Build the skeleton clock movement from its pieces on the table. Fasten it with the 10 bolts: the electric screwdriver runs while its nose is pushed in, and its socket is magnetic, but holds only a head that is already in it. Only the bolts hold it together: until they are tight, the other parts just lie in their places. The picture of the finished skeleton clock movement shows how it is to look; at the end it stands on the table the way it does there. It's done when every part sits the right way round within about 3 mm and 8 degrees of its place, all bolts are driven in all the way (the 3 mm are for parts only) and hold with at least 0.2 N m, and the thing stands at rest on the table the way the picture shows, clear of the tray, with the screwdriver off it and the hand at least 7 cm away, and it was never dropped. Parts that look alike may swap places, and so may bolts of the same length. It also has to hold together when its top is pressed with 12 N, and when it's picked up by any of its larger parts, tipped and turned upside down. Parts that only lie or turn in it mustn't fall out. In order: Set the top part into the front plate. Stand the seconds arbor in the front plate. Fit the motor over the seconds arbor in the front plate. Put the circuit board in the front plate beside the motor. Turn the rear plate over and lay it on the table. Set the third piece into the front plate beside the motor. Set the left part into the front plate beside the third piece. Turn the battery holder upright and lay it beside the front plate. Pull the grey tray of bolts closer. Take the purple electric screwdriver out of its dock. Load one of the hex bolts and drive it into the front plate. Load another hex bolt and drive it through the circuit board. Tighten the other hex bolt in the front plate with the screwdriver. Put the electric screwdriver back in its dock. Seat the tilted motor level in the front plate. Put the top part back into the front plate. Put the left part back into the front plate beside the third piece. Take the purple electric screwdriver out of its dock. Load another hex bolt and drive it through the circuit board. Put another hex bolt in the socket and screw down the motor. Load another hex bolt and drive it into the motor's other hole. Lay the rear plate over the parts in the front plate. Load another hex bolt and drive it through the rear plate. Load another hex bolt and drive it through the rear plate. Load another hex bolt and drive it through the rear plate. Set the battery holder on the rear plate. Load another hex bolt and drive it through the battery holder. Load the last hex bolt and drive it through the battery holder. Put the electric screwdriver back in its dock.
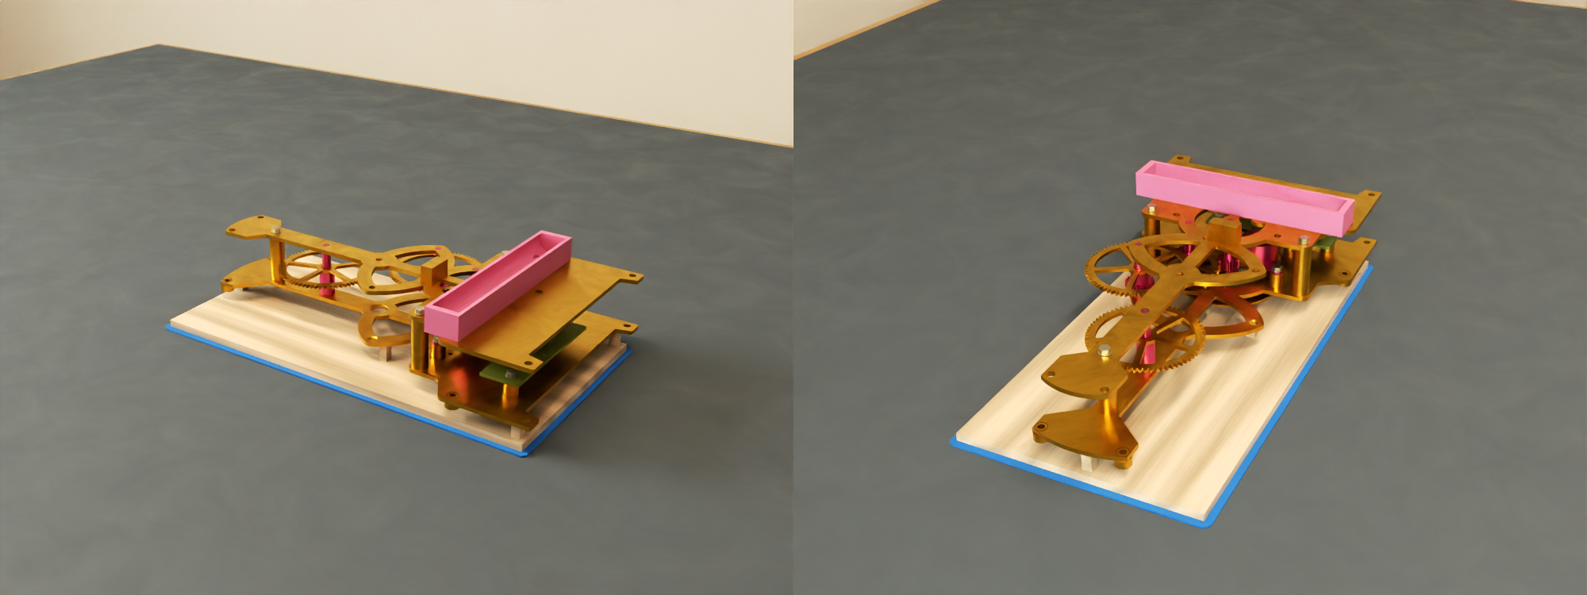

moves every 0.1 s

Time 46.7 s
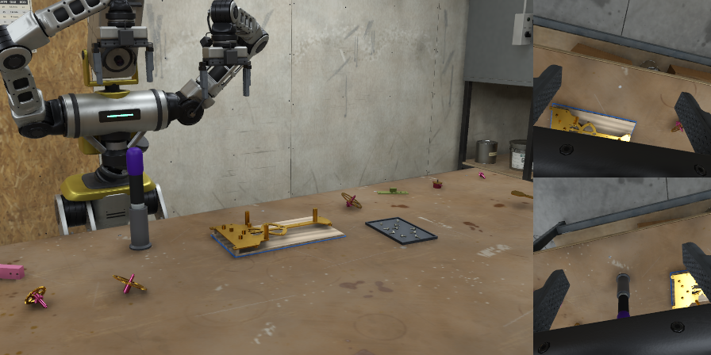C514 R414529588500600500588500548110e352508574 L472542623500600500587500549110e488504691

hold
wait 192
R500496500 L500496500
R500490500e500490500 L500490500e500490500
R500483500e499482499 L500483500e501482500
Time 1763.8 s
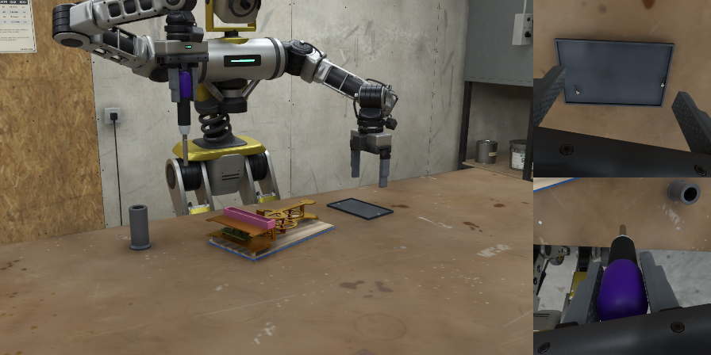C514 R454537557500600500429500430034e387496581 L565594596500600500548500412104e584550665

L494502501
hold
hold
hold
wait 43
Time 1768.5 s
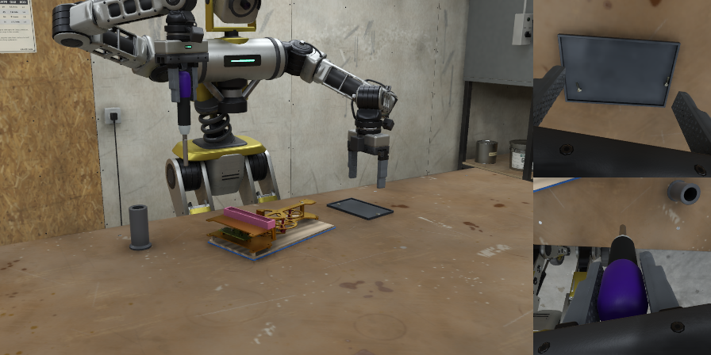C514 R454537557500600500429500430034e387496581 L564595596500600500549500413104e584551665

L500500500500502500460
L497501501501512500460
L494501502503523500460
L492501503505531499460
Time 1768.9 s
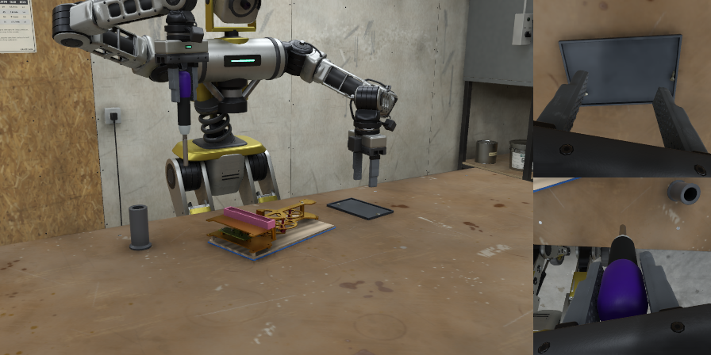C514 R454537557500600500429500430034e387496581 L563595597500600502533502406062e584550664

L493502504506535499460
L493503504506537499477
L493502504506537500500
L492501504506537501500e499490491
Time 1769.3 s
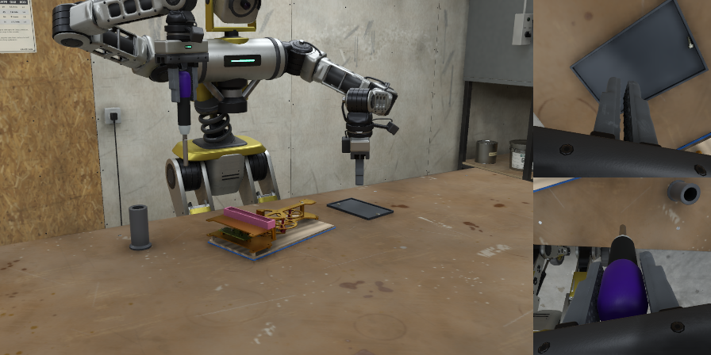C514 R454537557500600500429500430034e387496581 L560596598505599510480511403006e583548660

Re500503498 L493501504507537502500e500485491
L493502504508536502500
L493502504508536503500
L492502504508537504500e499487490
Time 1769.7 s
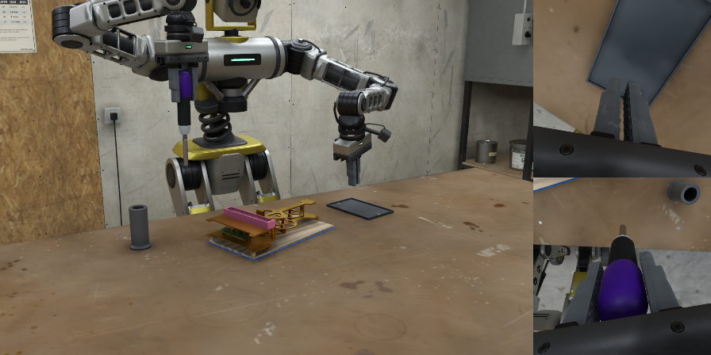C514 R454537557500600500429500430034e387497580 L556597600509598517432519430006e582543656

L493502503508537504500
L493501503509536505500
L492502504510536506500e495492490
L493502504510536506500e496486489
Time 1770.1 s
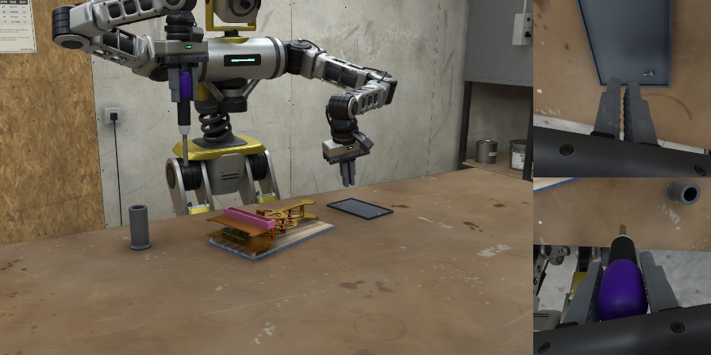C514 R454537557500600500429500430034e387497580 L553598601514596524404519479006e580539651

L493501504510535507500
L492501503510534508500
L493502503510533507500e493492489
L494503504509529506500e494489489
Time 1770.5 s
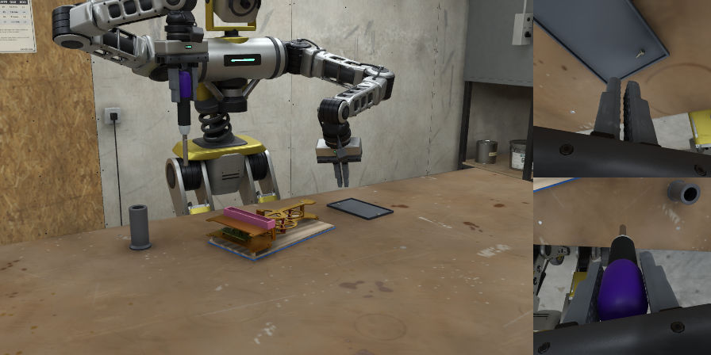C514 R454537557500600500429500430034e387497580 L550599603518594530405508532006e578535647

L496505503507523505500
L498510501505514503500
L499513500502506501500
L500509500
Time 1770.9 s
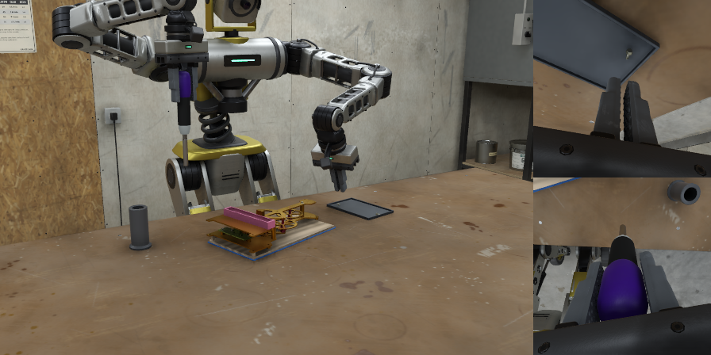C514 R454537557500600500429500430034e387497580 L549602604521592533415500553006e576535644

hold
hold
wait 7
L500501500
L500506500
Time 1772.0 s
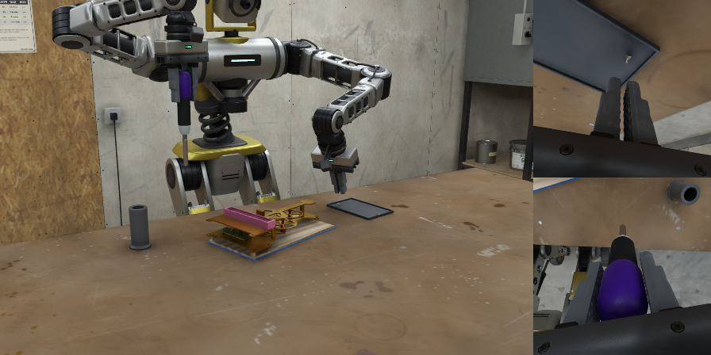C514 R454537557500600500429500430034e387497580 L549603604521592533415501553006e576535644

L500514500
L500516500
L500514500
L499510501
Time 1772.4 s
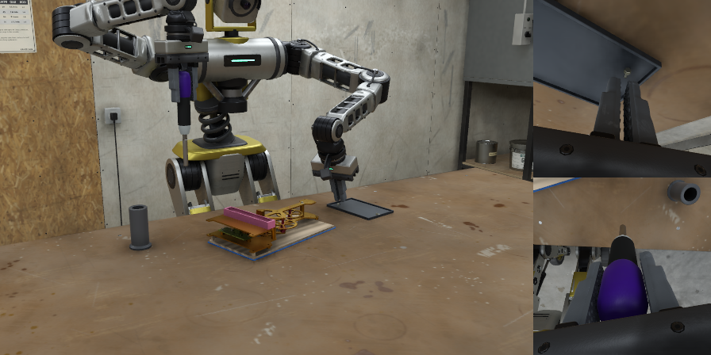C514 R454537557500600500429500430034e387497580 L549609604521592533415501553006e574538644

L500507501500500501500
L500504500
hold
hold
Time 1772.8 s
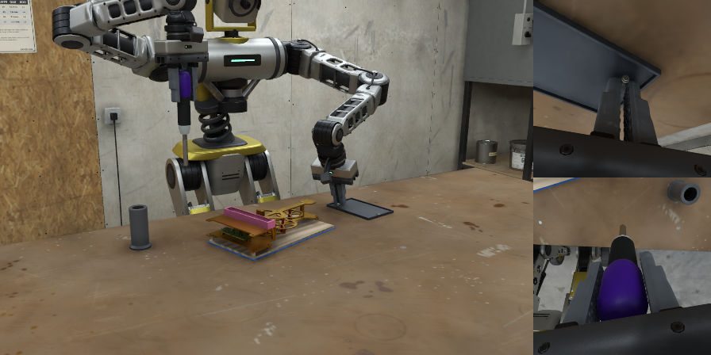C514 R454537557500600500429500430034e387497580 L549611604520592533415500553006e574539644

L500501500500500500497
hold
hold
hold
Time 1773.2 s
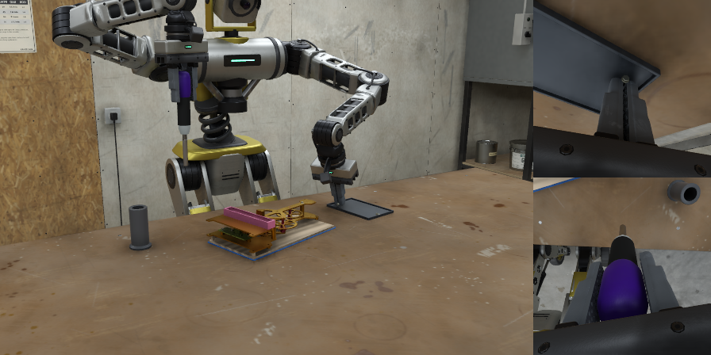C514 R454537557500600500429500430034e387497580 L548611604520592533415500553002e574539644

hold
L500501500500500500508
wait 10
L501500499
L502498497
L503496496
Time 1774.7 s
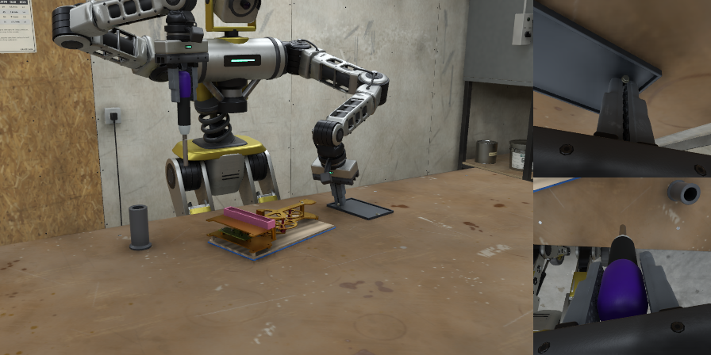C514 R454537557500600500429500430034e387497580 L549611603520592533415500553002e574539644

L502498496
L501502498
L501503499
L500501500500500500515
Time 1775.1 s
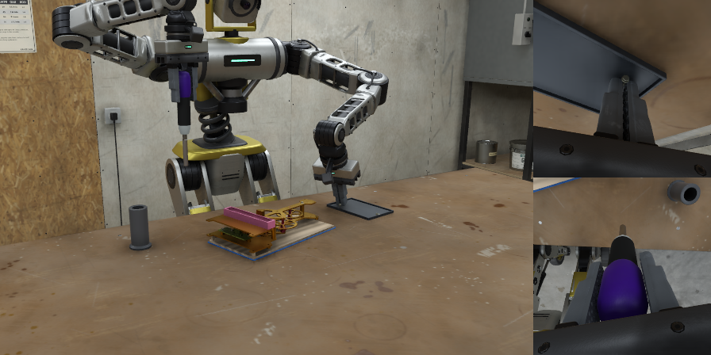C514 R454537557500600500429500430034e387497580 L549611602520592533415500553002e573539643

L500500500500500500507
L500500500500500500497
hold
hold
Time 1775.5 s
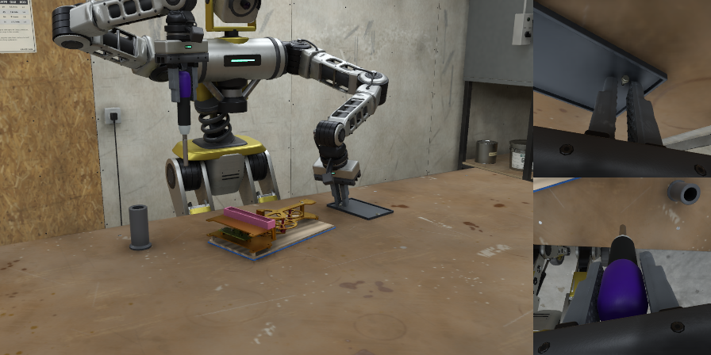C514 R454537557500600500429500430034e387497580 L550611602520592533415500553011e573539643

hold
L500500500499500500500
L500501500494500504503
L500501500488500508500
L500502501485500509497
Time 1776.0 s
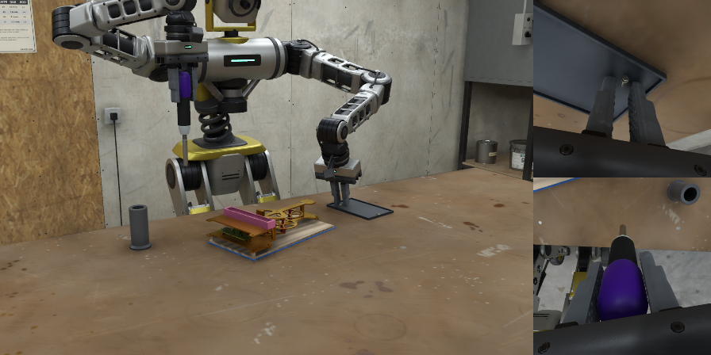C514 R454537557500600500429500430034e387497580 L550611602517595527415500553014e578539648

L500502500484500510500
L500502500486500509500
L500502500489500507500
L500501500493500505500
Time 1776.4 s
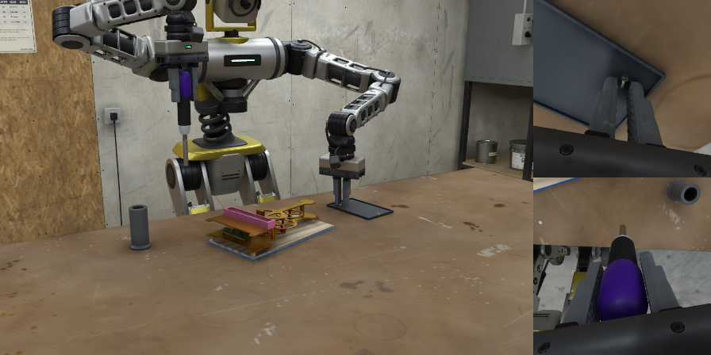C514 R454537557500600500429500430034e387497580 L549612602503600504415500553011e585539659

L500501500496500503500
L500501500498500501500
L500501500499500500503
L500501500500500500503
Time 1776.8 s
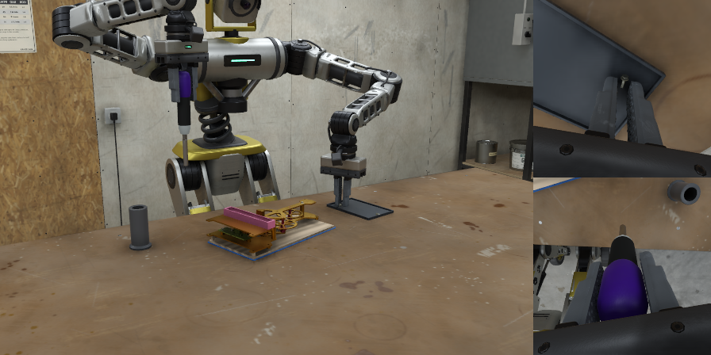C514 R454537557500600500429500430034e387497580 L549612602500600500415500553011e587540662

L500501500500500500497
hold
L500501500500500500497
hold
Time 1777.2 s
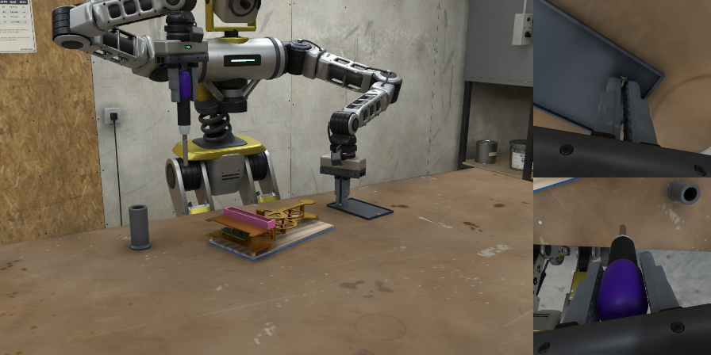C514 R454537557500600500429500430034e387497580 L549612602500600500415500553005e587540662

L501501500500500500497
hold
hold
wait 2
L500501500500500500508
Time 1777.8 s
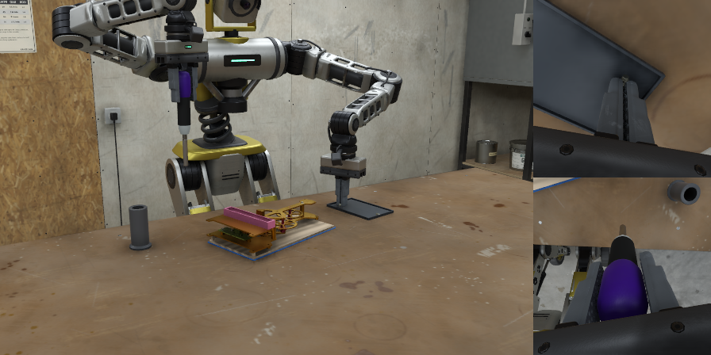C514 R454537557500600500429500430034e387497580 L549612602500600500415500553002e587540662

hold
hold
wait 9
R508499503500501500500 L500495500499501502500
R522500508500502500500 L499485499498502505500
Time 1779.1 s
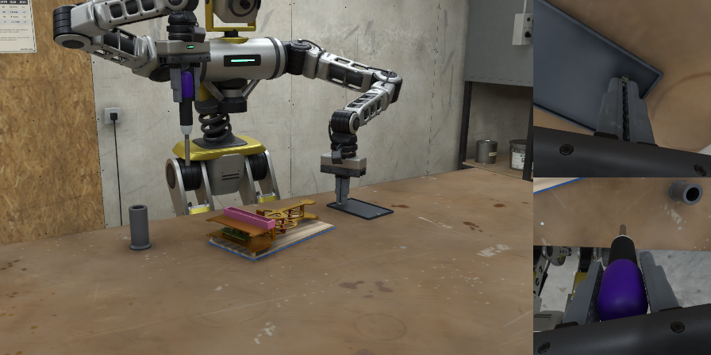C514 R457537558500600500428500431034e388496580 L549610602498600499416499554002e587539662

R536501513500503500500 L497481495495505510500
R544501515500504500500e534483489 L493485491491509517500
R548500515500505500500 L491489489488512522500
R551499516499505500500 L491490488487513524500
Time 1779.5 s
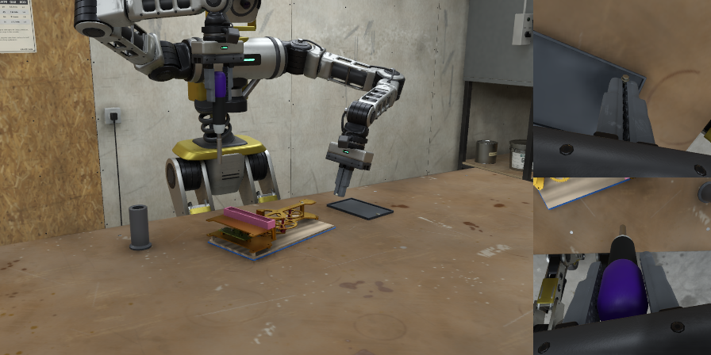C514 R476538564500600500423500436034e402490575 L546604598471595487427487567002e590539669

R552499516499505499500 L490490487486512524500
R551500516500505499500 L490490487485512524500
R549500516500504499500e547489500 L491489488483511523500
R549500516500504500500 L492489488482510523500
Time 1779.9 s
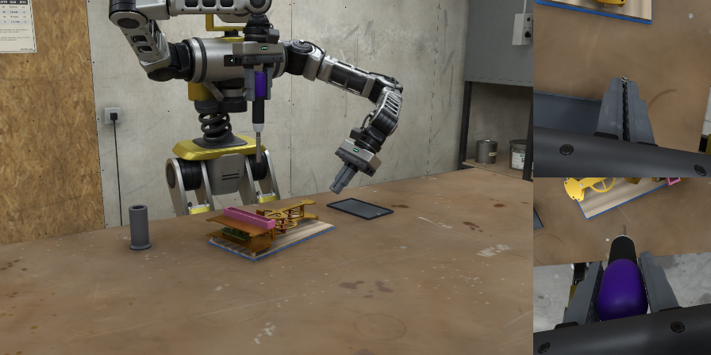C514 R498538571500600499419500441034e423485573 L542599592437574475445481582002e590545676

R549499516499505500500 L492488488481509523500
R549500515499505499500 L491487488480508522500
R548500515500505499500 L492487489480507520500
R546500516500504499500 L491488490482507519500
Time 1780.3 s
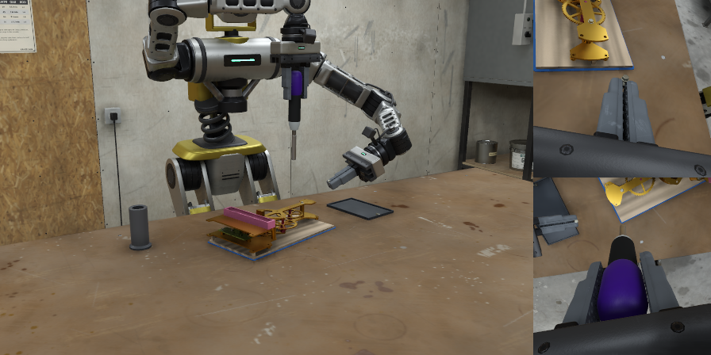C514 R519538578500600499415500447034e444484576 L539594587415542467460491591002e585556677

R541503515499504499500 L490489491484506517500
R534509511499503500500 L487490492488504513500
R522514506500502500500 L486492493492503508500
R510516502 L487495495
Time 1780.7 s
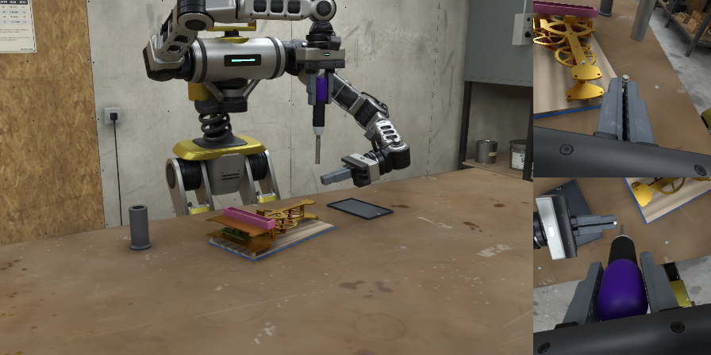C514 R532543583500600499413500451034e459487581 L534590584408521467466500594003e579563673

R502512500 L490497496
L495499498500500500500
L499500500
hold
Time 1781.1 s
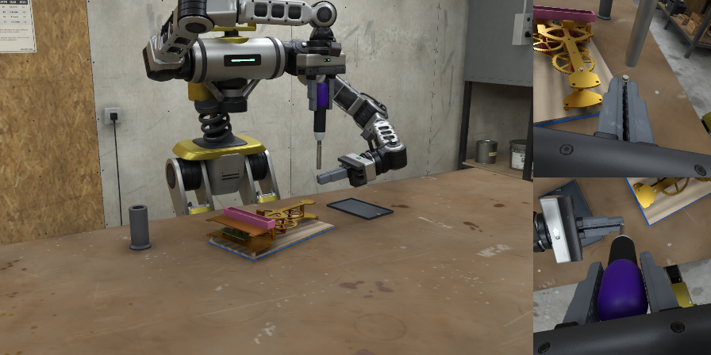C514 R532545583501600499413500451034e460488581 L532590583408521467466500594002e579563672

hold
hold
hold
hold
R500500500
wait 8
R500500501
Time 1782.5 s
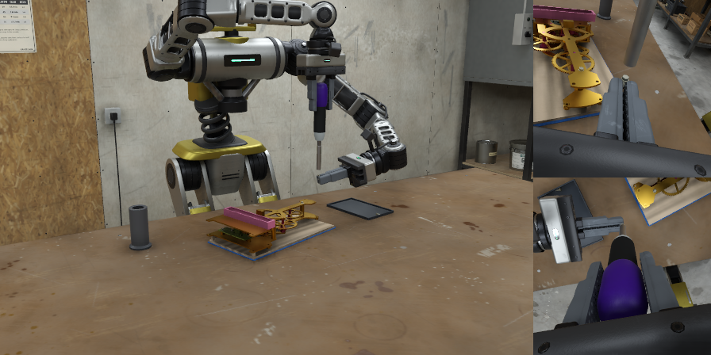C514 R532546583501600499413500451034e460488581 L532590583408521467466500594002e579563672

R500503501
R500506501
R500506500
R500505500
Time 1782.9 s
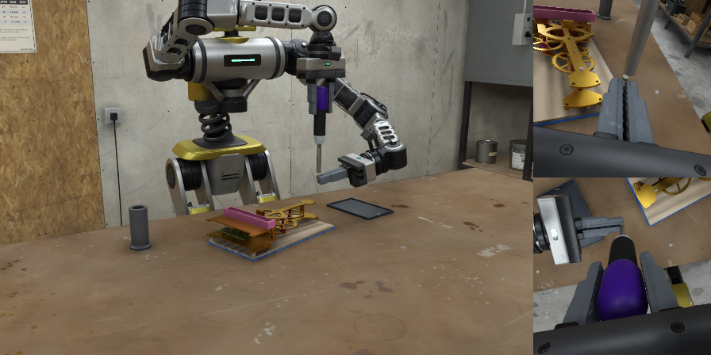C514 R532548583501600499413500451034e460489580 L532590583408521467466500594002e579563672

R500505500
R500506500
R500507499
R500507500 L500497500499500503500
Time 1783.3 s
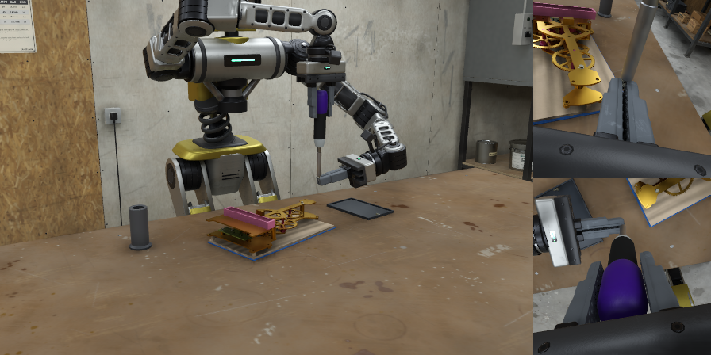C514 R533550583501600499413500451034e460490580 L532590583408522467466500594002e579563672

R500506500 L499496500497500508500
L498496499495500512500
R501503500 L498497499495500514500
R502503501 L499497499495500512500
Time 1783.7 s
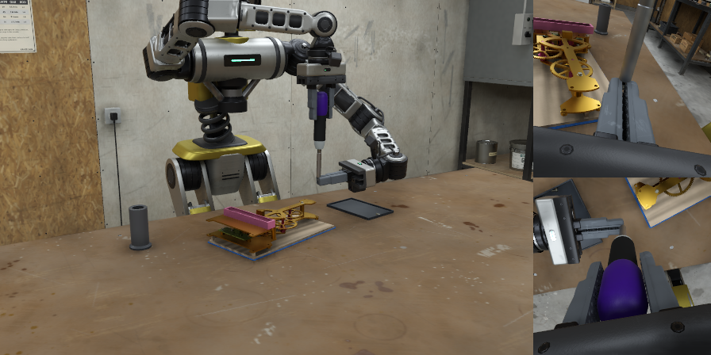C514 R532551583500600499413500451034e460491580 L532590583406509467466500594003e575567671

R500503502 L499498500497500507500
R498503502 L499497500
R497503501
R498503500
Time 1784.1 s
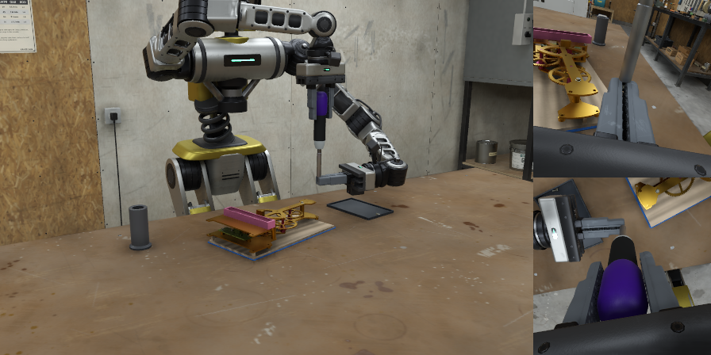C514 R532551583501600498413500450034e460490580 L531590583406501467467500594003e573568670

R499503498
R500504497
R502504498
R503504500 L501499500
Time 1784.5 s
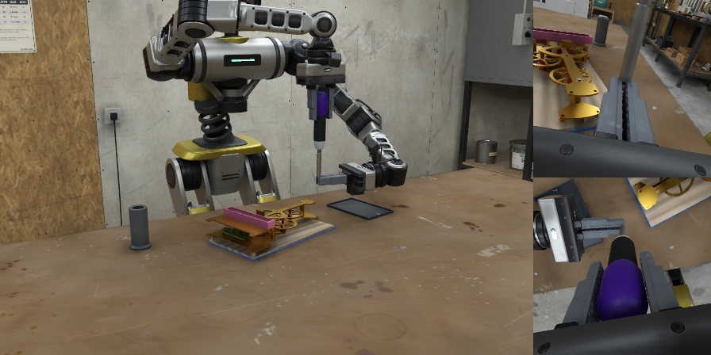C514 R533551582501600500413500450034e460491579 L531590583406501466466500594003e573569670

R501503502
R499501502 L499497500
R498496501
R499494501 L500499500
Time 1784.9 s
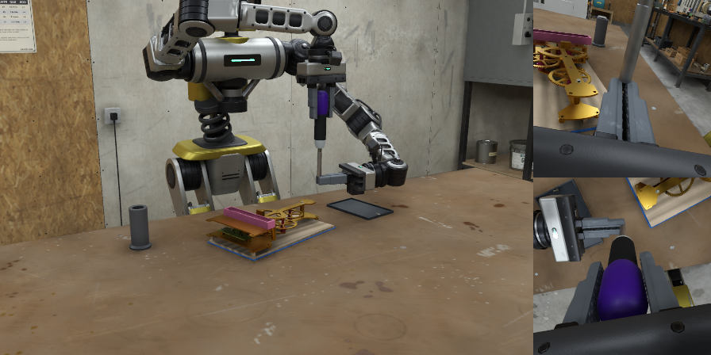C514 R533550583501600498413500450034e460490580 L531589583406500467467500594003e573568670

L500499500
hold
hold
R500499501
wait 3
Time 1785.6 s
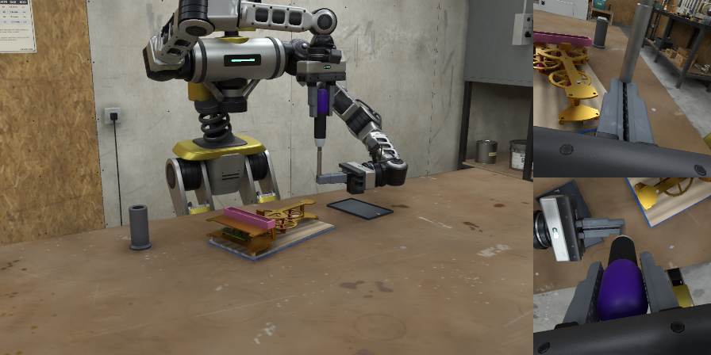C514 R533549583501600498413500451034e460490580 L531589583406500467467500594002e573569670

L500502500500500500518
hold
hold
hold
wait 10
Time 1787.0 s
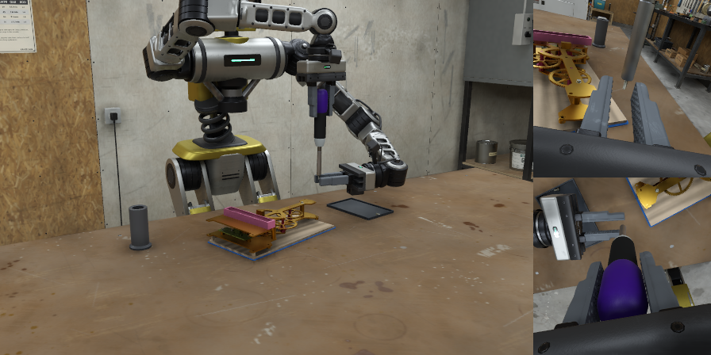C514 R533549583501600499413500451034e460490580 L531590583406500467467500594020e573569670

R499496498 L505499502
R496488492 L517497507502498499500
R492483485 L528493512506496497500
R488488478e487494496 L528484517512491492500
